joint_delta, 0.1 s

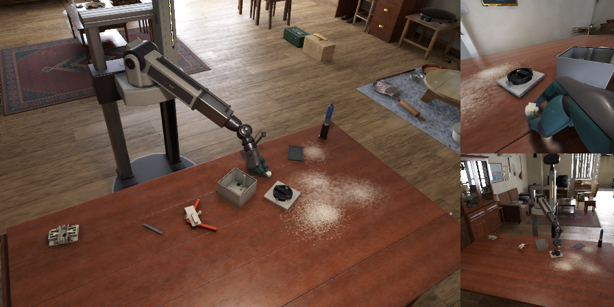R joints -37 64 142 -65 -35 143, 680 370 775, 49 49 -72, 71 -70 0, 4, tips 15 31 122, 16 68 123, 7 32 70, -8 28 64, -17 31 56. Torso joints 678. Base. Camera 1603 -376 1919, -65 38 -66, 48 88 3

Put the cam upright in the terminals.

R499501499501499499496t501512497i501488498m500500500r500500499l501500501
